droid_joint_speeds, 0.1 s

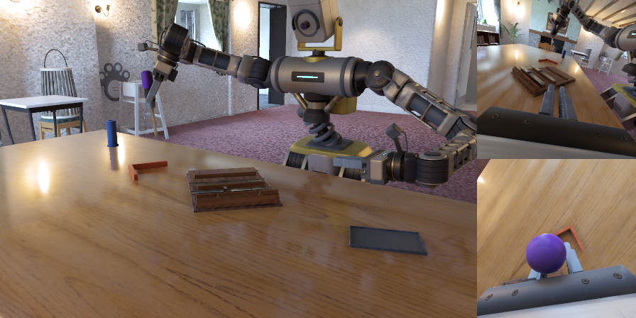R joints 122 62 -106 107 82 -97 86, 470 -353 1006, 32 -30 -90, -70 -71 -1, 29. L joints 18 62 -23 87 149 -82 87, 401 252 889, 0 -100 -8, -100 0 0, 10. Torso joints 313. Base. Camera 1312 636 1151, -77 -59 -26, -61 79 0

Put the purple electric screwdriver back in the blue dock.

[0.42, 0.40, -0.39, -0.11, -0.04, -0.10, -0.16, 1.00, 0.00, 0.01, 0.01, 0.01, 0.01, 0.00, 0.01, 0.91, -0.007, 0.000, 0.000, 0.00]
